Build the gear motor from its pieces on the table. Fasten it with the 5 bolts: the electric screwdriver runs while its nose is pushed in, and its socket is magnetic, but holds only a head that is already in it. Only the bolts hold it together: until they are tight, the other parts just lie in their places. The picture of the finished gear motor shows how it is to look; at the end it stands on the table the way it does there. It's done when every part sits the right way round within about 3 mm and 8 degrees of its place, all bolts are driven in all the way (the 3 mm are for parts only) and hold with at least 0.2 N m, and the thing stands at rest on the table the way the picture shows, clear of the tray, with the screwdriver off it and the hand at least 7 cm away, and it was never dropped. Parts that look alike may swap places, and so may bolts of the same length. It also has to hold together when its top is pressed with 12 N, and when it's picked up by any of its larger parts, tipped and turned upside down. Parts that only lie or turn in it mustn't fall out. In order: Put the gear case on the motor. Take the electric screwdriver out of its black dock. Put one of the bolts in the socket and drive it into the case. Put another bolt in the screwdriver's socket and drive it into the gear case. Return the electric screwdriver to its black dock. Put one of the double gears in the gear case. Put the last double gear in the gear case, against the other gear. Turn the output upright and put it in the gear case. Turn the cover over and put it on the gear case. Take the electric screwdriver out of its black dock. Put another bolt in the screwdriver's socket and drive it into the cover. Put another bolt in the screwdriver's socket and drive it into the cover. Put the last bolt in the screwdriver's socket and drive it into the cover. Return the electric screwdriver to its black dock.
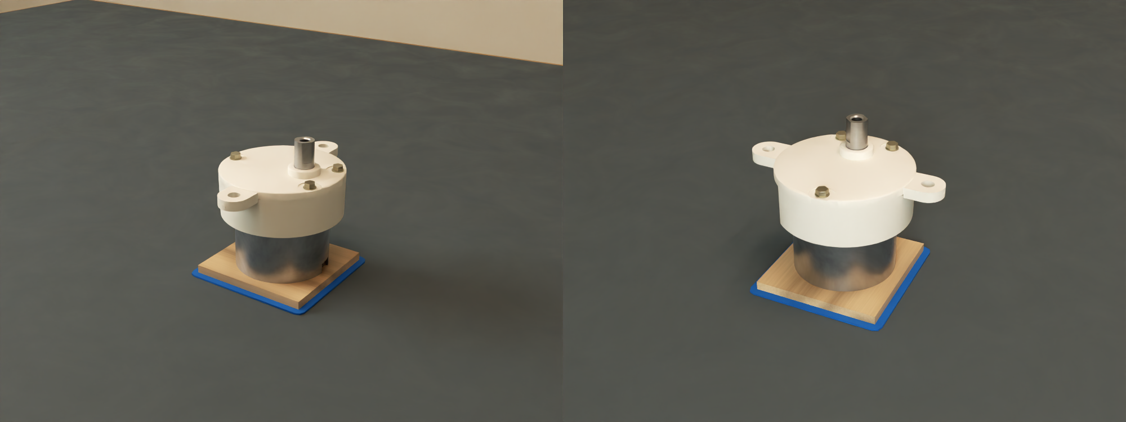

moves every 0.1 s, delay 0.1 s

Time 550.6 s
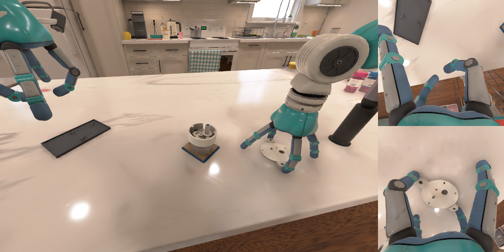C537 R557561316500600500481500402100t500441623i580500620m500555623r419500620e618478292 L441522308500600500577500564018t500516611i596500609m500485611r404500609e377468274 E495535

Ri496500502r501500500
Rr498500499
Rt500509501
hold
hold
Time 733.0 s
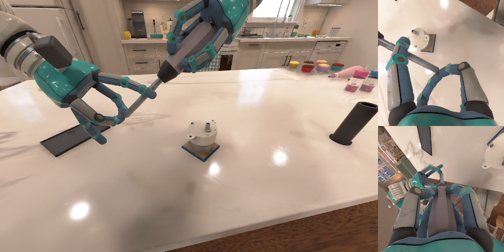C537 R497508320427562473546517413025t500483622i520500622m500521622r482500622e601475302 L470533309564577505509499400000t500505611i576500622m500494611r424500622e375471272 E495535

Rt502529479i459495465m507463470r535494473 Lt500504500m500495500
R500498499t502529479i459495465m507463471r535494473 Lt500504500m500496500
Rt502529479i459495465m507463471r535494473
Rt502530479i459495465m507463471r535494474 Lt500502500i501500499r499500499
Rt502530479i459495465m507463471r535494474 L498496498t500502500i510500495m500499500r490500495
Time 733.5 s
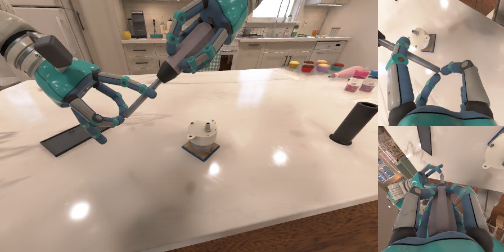C537 R497508320427562473546517413025t500483622i520500622m500521622r481500622e601475302 L470533309564577505509499400007t500510611i576500622m500489611r424500622e375471272 E495535

Rt502529479i459495465m507463471r535494473 L493491498i514500492r488500493
Rt502529479i459495465m507463471r535494473 L486484499500499501500t500502500i512500493m500498500r485500491
Rt502529479i459495465m507463471r535494474 L479478499i510500493r488500492
Rt502530479i459495465m507463471r535494474 L472479503499499504500t500502500i508500494m500498500r492500494
Rt502530479i459495465m507463471r535494474 L464487510497498509500i506500495r496500496
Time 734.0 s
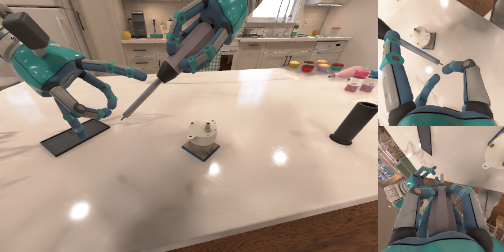C537 R497508320427562473546517413025t500483622i520500622m500521622r481500622e601475302 L462526309563578505510499400012t500513612i591500613m500487611r407500611e370465266 E495535

R502497499501500498500t502529479i459495465m507463471r535494473 L461496517497497513500i504500497
R504495499504499496500t502529479i459495465m507463471r535494473 L460503519497497515500e502487501
R506492499507497493500t502529479i459495465m507463471r535494474 L460507519496496516500r498500498
R509491498509496490500t502530478i459495465m507463471r535494473 L460507520497495517500r498500498
R510491498510495488500t502530478i459495465m507463471r535494473 L460509520497495518500r498500498
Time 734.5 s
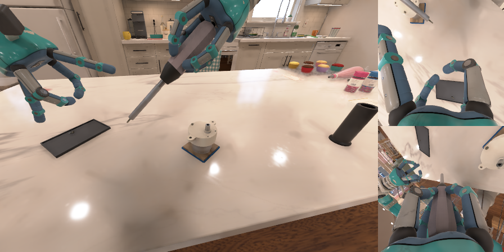C537 R498508320431568475549519415025t500483622i520500622m500521622r481500622e601471303 L443527318544590503516496401014t500514611i596500608m500486611r408500612e370461266 E495535

R511490498510494488500t502529479i459495465m507463471r535494473 L460508520497496517500r498500498
R511489498510493487500t502529479i459495465m507463471r535494473 L461509520498496516500r498500498
R511490497510493487500t502529479i459495465m507463471r535494474 L461511519498495516500
R510490497510493487500t502530478i459495464m507463470r535494473 L466515517498496515500
R511490497510493486500t502530478i459495464m507463471r535494473 L473521515499497513500r496500497
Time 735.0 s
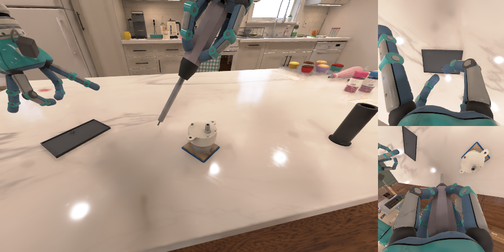C537 R504505319451586483563521425025t500483622i520500622m500521622r481500622e598459303 L420534329514599501525497403014t500514611i596500609m500486611r410500614e374460271 E495535

R511489497509492486500t502529478i459495464m507463470r535494473 L481527511500497509500
R510490498508492486500t502529479i459495465m507463471r535494473 L488530505500498505500
R510491498508492486500t502529478i459495464m507463470r535494473 L494528502r497500497e506512506
R510490498508492486500t502530478i458495464m507463471r535494473 L498522501501500501500r497500497
R510491498507492486500t502530479i458495464m507463471r535494473 L500513500r497500497
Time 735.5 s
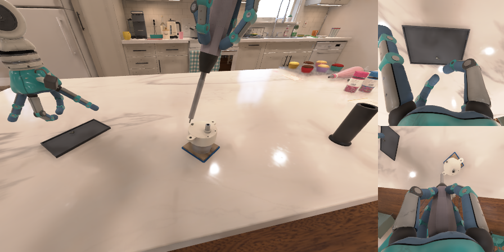C537 R511501319477597493578514439025t500483622i520500622m500521622r481500622e593448303 L410548334500600499529499404014t500514611i596500609m500486611r407500611e379466276 E495535

R509494497506493487500t502529479i459495464m507463471r535494473
R507501497505494490500t502529479i459495464m507463471r535494473
R505510498503496494500t502530479i458495464m507463471r535494473
R503513499501498497500t502530478i458495464m507463471r535494473
R501511498t502529479i458495464m507463471r535494473
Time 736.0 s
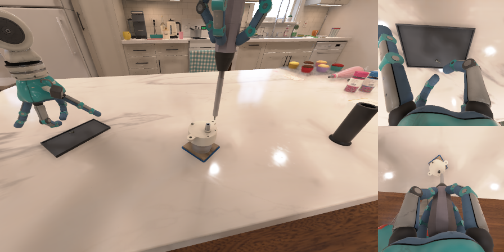C537 R515501319497600502586503449025t500483622i520500622m500521622r481500622e588443304 L410552335499600500529500404014t500514611i596500609m500486611r407500611e380468276 E495535

R499506498t502529479i458495464m507463471r535494473
R500503499t502529479i458495464m507463471r535494473
R500502499t502530478i458495464m507463471r535494473
R500502499t502530478i458495464m507463471r535494473 L500499499
R500501499t502529479i458495464m507463471r535494473
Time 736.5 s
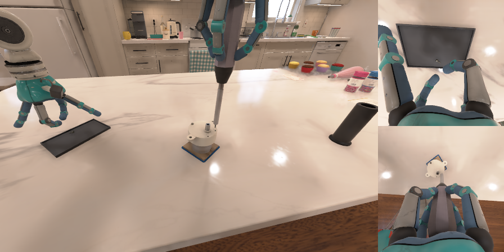C537 R516506318498600502586502450025t500483622i520500622m500521622r481500622e587446304 L410552335499600500529500404014t500514611i596500609m500486611r407500611e380468276 E495535

Rt502529479i458495464m507463471r535494473
Rt502529479i458495464m507463471r535494473
Rt502530479i458495464m507463471r535494473
Rt502530479i458495464m507463471r535494473
Rt502529479i458495464m507463471r535494473
Rt502529479i458495464m507463471r535494473
Rt502530479i458495464m507463471r535494473
Rt502530479i458495464m507463471r535494473
Rt502529479i458495464m507463471r535494473
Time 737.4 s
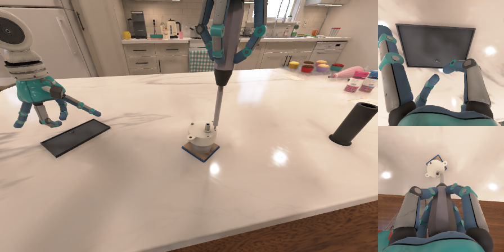C537 R516507319498600502586502450025t500483622i520500622m500521622r481500622e587446304 L410552335499600500529500404014t500514611i596500609m500486611r407500611e380468276 E495535

Rt502529479i458495464m507463471r535494473
Rt502530479i458495464m507463471r535494473
Rt502530478i458495464m507463471r535494473
Rt502529479i458495464m507463471r535494473
Rt502529479i458495464m507463471r535494473
Rt502529479i458495464m507463471r536494473
Rt502530479i458495464m507463471r536494473
Rt502530478i458495464m507463471r536494473
Rt502529479i458495464m507463471r536494473
Rt502529479i458495464m507463471r536494473
Rt502529479i458495464m507463471r536494473
Rt502530479i458495464m507463471r536494473
Rt502530479i458495464m507463471r536494473
Rt502529479i458495464m507463471r536494473
Rt502529479i458495464m507463471r536494473
Rt502530479i458495464m507463471r536494473
Rt502530479i458495464m507463471r536494473
Rt502529479i458495464m507463471r536494473
Rt502529479i458495464m506463471r536494473
Rt502530479i458495464m506463471r536494473
Rt502530479i458495464m506463471r536494473
Rt502529479i458495464m506463471r536494473
Rt502529479i458495464m506463471r536494473
Rt502530479i458495464m506463471r536494473
Rt502530478i458495464m506463471r536494472
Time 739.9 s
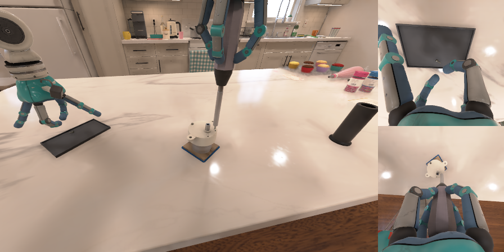C537 R516507318498600502586502450025t500483622i520500622m500521622r481500622e587446304 L410552335499600500529500404014t500514611i596500609m500486611r407500611e380468276 E495535

Rt502530479i458495464m506463471r536494473
Rt502529479i458495464m506463471r536494473
Rt502529479i458495464m506463471r536494473
Rt502530479i458495464m506463471r536494473
Rt502530478i458495464m506463471r536494472
Rt502529479i458495464m506463471r536494473
Rt502529479i458495464m506463471r536494472
Rt502530479i458495464m506463471r536494473
Rt502530478i458495464m506463471r536494472
Rt502529479i458495464m506463471r536494472
Rt502529479i458495464m506463471r536494472
Rt502529479i458495464m506463471r536494472
Rt502530478i458495464m506463471r536494472
Rt502530478i458495464m506463471r536494472
Rt502529479i458495464m506463471r536494472
Rt502529479i458495464m506463471r536494472
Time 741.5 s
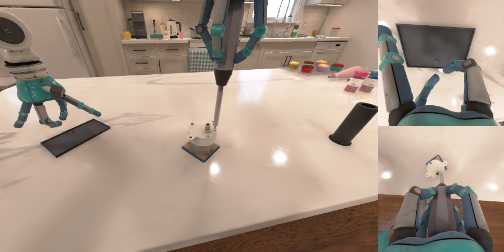C537 R516507319498600502586502450025t500483622i520500622m500521622r481500622e587446304 L410552335499600500529500404014t500514611i596500609m500486611r407500611e380468276 E495535

Rt502529479i458495464m506463471r536494472
Rt502530478i458495464m506463471r536494472
Rt502530478i458495464m506463471r536494472
Rt502529479i458495464m506463471r536494472
Rt502529479i458495464m506463471r536494472
Rt502529479i458495464m506463471r536494472
Rt502530478i458495464m506463471r536494472
Rt502530478i458495464m506463471r536494472
Rt502529479i458495464m506463471r536494472
Rt502529479i458495464m506463471r536494472
Rt502529479i458495464m506463471r536494472
Rt502530478i458495464m506463471r536494472
Rt502530478i458495464m506463471r536494472
Rt502529479i458495464m506463471r536494472
Rt502529479i458495464m506463471r536494472
Rt502529479i458495464m506463471r536494472
Rt502530478i458495464m506463471r536494472
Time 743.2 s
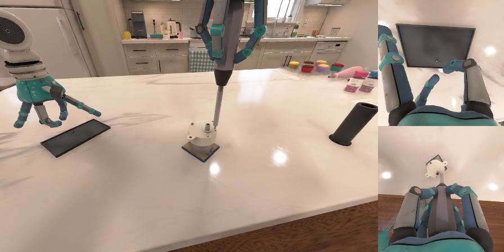C537 R516507319498600502586502450025t500483622i520500622m500521622r481500622e587446304 L410552335499600500529500404014t500514611i596500609m500486611r407500611e380468276 E495535

Rt502530478i458495464m506463471r536494472
Rt502529479i458495464m506463471r536494472
Rt502529479i458495464m506463471r536494472
Rt502529479i458495464m506463471r536494472
Rt502530478i458495464m506463471r536494472
Rt502530478i458495464m506463471r536494472
Rt502529479i458495464m506463471r536494472
R500498500t502529479i458495464m506463471r536494472
R501497502499500499500t502529479i458495464m506463471r536494472
R501497502t502530478i458495464m506463471r536494472
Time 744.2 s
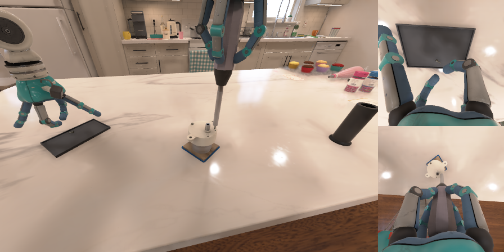C537 R516507319499600501586502450025t500483622i520500622m500521622r481500622e587446304 L410552334499600500529500404014t500514611i596500609m500486611r407500611e380468276 E495535

R500498501499500500500t502530478i458495464m506463471r536494472
R500499500t502529479i458495464m506463471r536494472
R500500499t502529479i458495464m506463471r536494472
Rt502529479i458495464m506463471r536494472
Rt502530478i458495464m506463470r536494471
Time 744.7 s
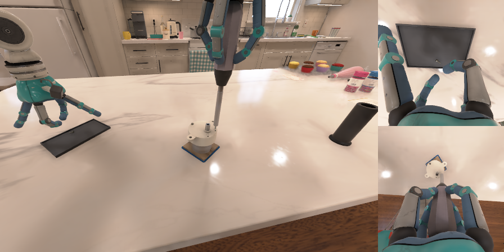C537 R516507320499600500586501450025t500483622i520500622m500521622r481500622e587447305 L410552335499600500529500404014t500514611i596500609m500486611r407500611e380468276 E495535

Rt502530478i458495464m506463470r536494471
Rt502529479i458495464m506463471r536494472
Rt502529479i459495464m506463471r536494472
Rt502529479i458495464m506463471r536494472
Rt502530479i458495464m506463471r536494472
Rt502530479i458495464m506463471r536494472
Rt502529479i458495464m506463471r536494472
Rt502529479i458495464m506463471r536494472
Rt502530479i458495464m506463471r536494472
Rt502530478i458495464m506463470r536494471
Rt502529479i458495464m506463471r536494472
Rt502529479i458495464m506463471r536494472
Rt502529478i458495464m506463470r536494471
Rt502530478i458495464m506463470r536494471
Rt502530478i458495464m506463470r536494471
Rt502529479i459495464m506463471r536494471
Rt502529479i459495464m506463470r536494471
Rt502529479i458495464m506463471r536494472
Rt502530479i458495464m506463471r536494472
Rt502530479i458495464m506463471r536494472
Rt502529479i458495464m506463471r536494471
Rt502529479i458495464m506463471r536494471
Rt502530478i458495464m506463470r536494471
Rt502530478i458495464m506463470r536494471
Rt502529479i458495464m506463471r536494471
Rt502529479i459495464m506463471r536494471
Rt502529479i458495464m506463471r536494471
Rt502530478i458495464m506463471r536494471
Rt502530478i458495464m506463470r536494471
Rt502529479i458495464m506463471r536494471
Rt502529479i459495464m506463471r536494471
Rt502529479i458495464m506463471r536494471
Rt502530478i458495464m506463471r536494471
Rt502530478i458495464m506463470r536494471
Rt502529479i458495464m506463471r536494471
Rt502529479i459495464m506463471r536494471
Rt502529479i458495464m506463471r536494471
R501498498t502530479i458495464m506463471r536494471
Rt502530478i458495464m506463470r536494471
Rt502529479i458495464m506463471r536494471
R500498499t502529479i458495464m506463471r537494471
Rt502529479i458495464m506463471r537494471
R500499498t502530478i459495464m506463471r537494471
Rt502530478i459495464m506463471r537494471
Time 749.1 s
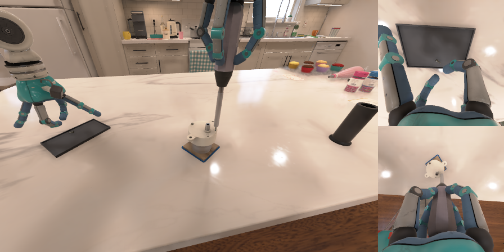C537 R516508319499600500586501450025t500483622i520500622m500521622r481500622e587447305 L410552335499600500529500404014t500514611i596500609m500486611r407500611e380468276 E495535

Rt502529479i458495464m506463471r537494471
R500498499t502529479i458495464m506463471r537494471
R500499499t502529479i458495464m506463471r537494471
Rt502530479i459495465m506463471r537494471
R500499499t502530479i459495465m506463471r537494471
R500499499t502529479i458495464m506463471r537494471
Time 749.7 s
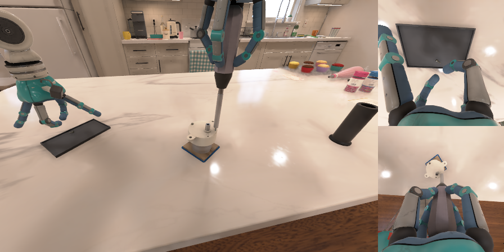C537 R516508319499600500586501450025t500483622i520500622m500521622r481500622e587447305 L410552335499600500529500404014t500514611i596500609m500486611r407500611e380468276 E495535

R500499499t502529479i458495464m506463471r537494471
R500499499t502529479i458495464m506463471r537494471
R500499499t502530479i459495465m506463471r537494471
Rt502530479i459495465m506463471r537494471
Rt502529479i458495464m506463471r537494471
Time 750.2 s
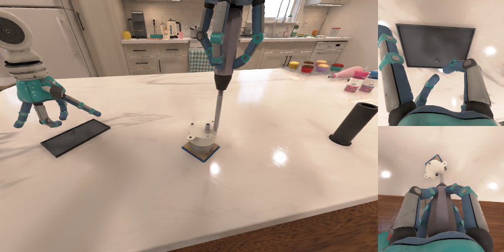C537 R516509319499600500586501450025t500483622i520500622m500521622r481500622e587448305 L410552335499600500529500404014t500514611i596500609m500486611r407500611e380468276 E495535

Rt502529479i458495464m506463471r537494471
Rt502529479i458495464m506463471r537494471
Rt501530479i459495465m506463471r537494471
Rt501530479i459495465m506463471r537494471
Rt501529479i458495464m506463471r537494471
R500498499t502529479i458495464m506463471r537494471
R500501499t501529479i458495464m506463471r537494471
R500504499t501530479i459495465m506463471r537494471
R500505499t501530479i459495465m506463471r537494471
R500505499t501529479i459495465m506463471r537494471
Rt501529480i459495465m506463471r537494471
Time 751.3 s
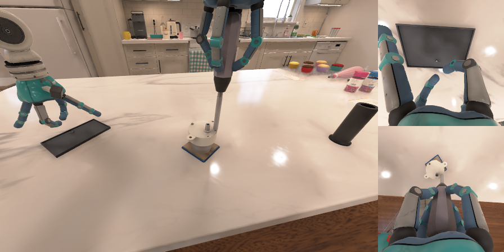C537 R516510319499600501586502450025t500483622i520500622m500521622r481500622e587449305 L410552334499600500529500404014t500514611i596500609m500486611r407500611e380468276 E495535

R501503499t501529479i459495465m506463471r537494471
Rt501529479i458495465m506463471r537494471
Rt501529479i459495465m506463471r537494471
R500503499t501529479i459495465m506463471r537494471
Rt501529479i459495465m506463471r537494471
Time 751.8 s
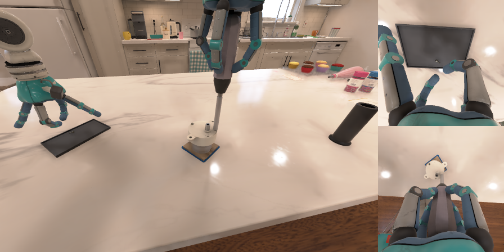C537 R516511320499600501586501450025t500483622i520500622m500521622r481500622e587449305 L410552335499600500529500404014t500514611i596500609m500486611r407500611e380468276 E495535

R501503499t501529479i459495465m506463471r537494471
R501503499t501529479i459495465m506463471r537494471
Rt501529479i459495465m506463471r537494471
R500504499t501529479i459495465m506463471r537494471
Rt501529479i459495465m506463471r537494471
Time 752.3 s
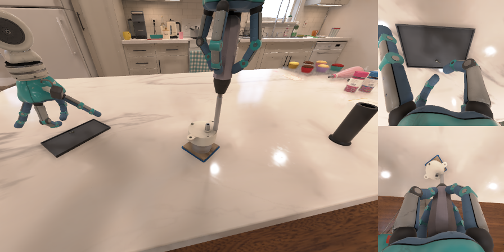C537 R516511320499600501586501450025t500483622i520500622m500521622r481500622e587449305 L410552335499600500529500404014t500514611i596500609m500486611r407500611e380468276 E495535

Rt501529479i459495465m505463471r537494471
Rt501529479i459495465m505463471r537494471
Rt501529479i459495465m505463471r537494471
Rt501529479i459495465m505463471r537494471
R501503498t501529479i459495465m505463471r537494471
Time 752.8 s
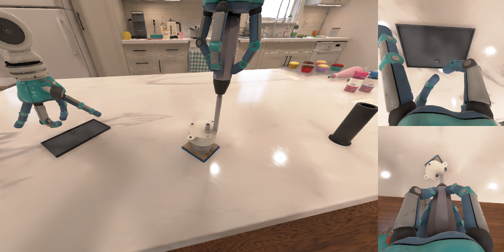C537 R516511320499600501586501450025t500483622i520500622m500521622r481500622e587449305 L410552335499600500529500404014t500514611i596500609m500486611r407500611e380468276 E495535

Rt501529479i459495465m505463471r537494471
R501504499t501529479i459495465m505463471r537494471
Rt501529479i459495465m505463471r537494471
Rt501529479i459495465m505463471r537494471
Rt501529479i459495465m505463471r537494471
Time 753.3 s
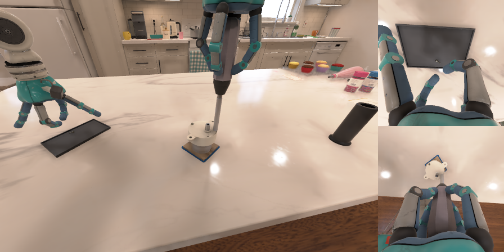C537 R516512320499600501586502450025t500483622i520500622m500521622r481500622e587449305 L410552335499600500529500404014t500514611i596500609m500486611r407500611e380468276 E495535

Rt501529479i459495465m505463471r537494471
Rt501529479i459495465m505463471r537494471
Rt501529479i459495465m505463471r537494471
Rt501529479i459495465m505463471r537494471
Rt501529479i459495465m505463471r537494470
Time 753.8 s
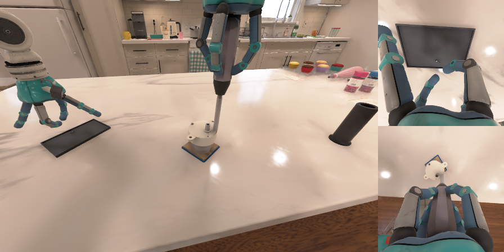C537 R516512320499600501586502450025t500483622i520500622m500521622r481500622e587449305 L410552335499600500529500404014t500514611i596500609m500486611r407500611e380468276 E495535

Rt501529479i459495465m505463471r537494470e502529504
Rt501529479i459495465m505463471r537494470
Rt501529478i459495465m505463471r537494470
Ri460500466m500460469r540500466
hold
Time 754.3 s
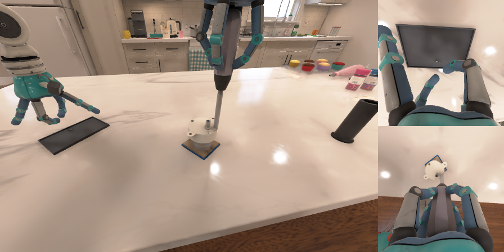C536 R513515312499600501587501450025t500483622i519500622m500522622r481500622e585459298 L408555327499600500529500404014t500514611i596500609m500486611r407500611e376472268 E495535

hold
R501504499
hold
hold
hold
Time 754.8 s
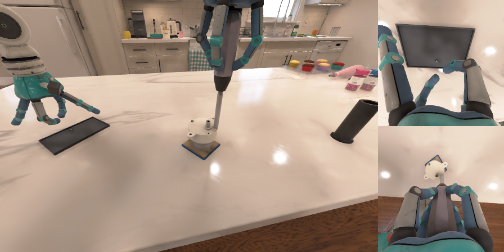C535 R513516312499600501586502450025t500483622i520500622m500521622r482500622e585460299 L408556327499600500529500404014t500514611i596500609m500486611r407500611e376473269 E495535

R500504499
hold
R501504499
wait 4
Re500512502
hold
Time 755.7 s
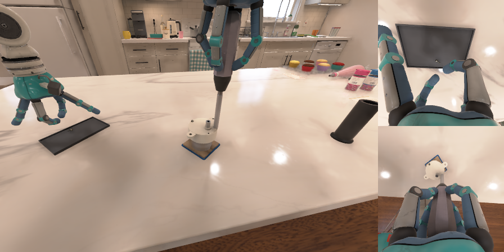C535 R513516312499600501586502450025t500483622i520500622m500521622r482500622e585460299 L408556327500600500529500404014t500514611i596500609m500486611r407500611e376473269 E495535

hold
hold
R501501499
R501498499
R500496499
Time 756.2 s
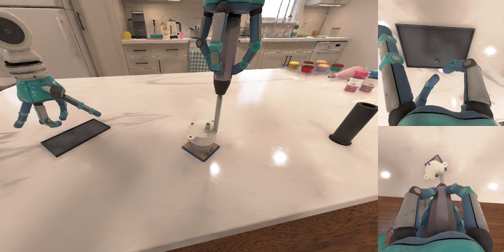C537 R516511320499600501586501450025t500483622i520500622m500521622r481500622e588458307 L410552335499600500529500404014t500514611i596500609m500486611r407500611e380468276 E495535

R500496499
R500495499
R500493499m500460468
R500493499
hold
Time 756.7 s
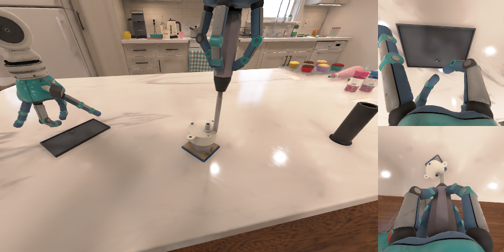C537 R516509319499600500586501450025t500483622i520500622m500521622r481500622e588457306 L410552334499600500529500404014t500514611i596500609m500486611r407500611e379468276 E495535

hold
hold
hold
hold
hold
hold
hold
hold
hold
hold
hold
hold
hold
hold
hold
hold
hold
hold
Rt500529479
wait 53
Rm500460467
hold
hold
hold
hold
hold
hold
hold
hold
hold
hold
hold
hold
hold
L500499499
L501505499
L501513499
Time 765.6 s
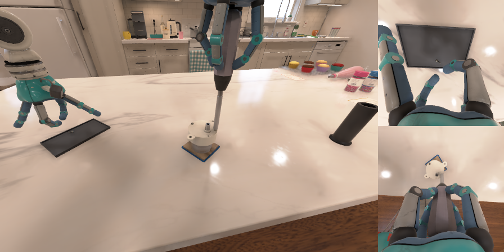C537 R516509319499600500586501450025t500483622i520500622m500521622r481500622e588457306 L410553334500600500529500404014t500514611i596500609m500486611r407500611e380468276 E495535

L501519499
L501521499
L501517499
L500510498
L500504497
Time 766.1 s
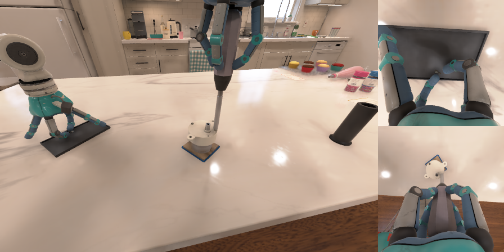C537 R516509319499600500586501450025t500483622i520500622m500521622r481500622e588457306 L411562334500600500529500404014t500514611i596500609m500486611r407500611e382474278 E495535

L501501496
L501499495
L501499494i501500499
L501500494i501500499
L501500495i501500499
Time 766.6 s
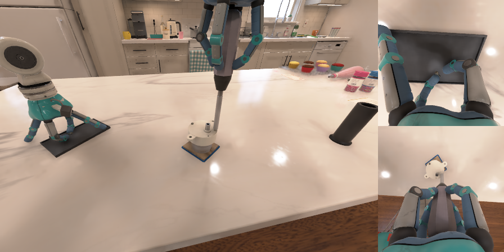C537 R516509319499600500586501450025t500483622i520500622m500521622r481500622e588457306 L411563332500600500529500404014t500513611i597500608m500486611r407500611e381474277 E495535

L500500496
hold
hold
hold
hold
hold
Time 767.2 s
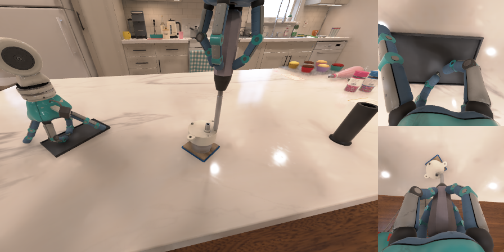C537 R516509319499600500586501450025t500483622i520500622m500521622r481500622e588457306 L411563332500600500529500404013t500513611i597500607m500486611r407500611e380474276 E495535

hold
Li500500499
Lt500501501
L500499499
Li499500500
Li500500499
Li500500499
Lt500501500
Li500500498
Rt500528480 Lt500501500i500500498
Ri459500465 Li501500498
Li502500497
Li502500496
Li503500496
Li503500495
Li504500494
Li503500495
Lt500500501i504500494
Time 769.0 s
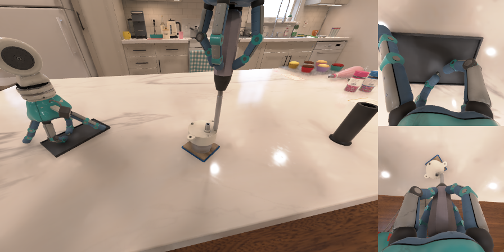C537 R516509319499600500586501450025t500483622i520500622m500521622r481500622e588457306 L411563332500600500529500404014t500514611i598500607m500486611r407500611e380474276 E495535

Li504500494
Li503500496
Lt500500501i501500500
Li500500501
Li498500502
